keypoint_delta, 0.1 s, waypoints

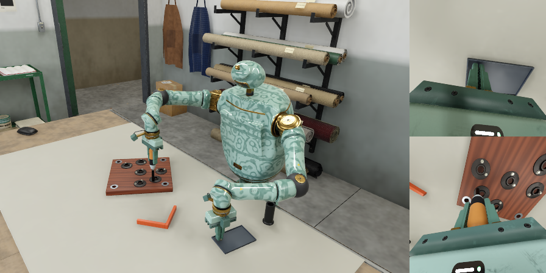R -218 717 1280, -1 100 -1, -66 0 75, 31. L 90 848 928, 0 100 0, 90 0 44, 3. Base. Camera 863, 2 42 91, 100 -4 0

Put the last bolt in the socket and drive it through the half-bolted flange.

R498506500484499523524500477 L500496500496500498504501502 B500500500
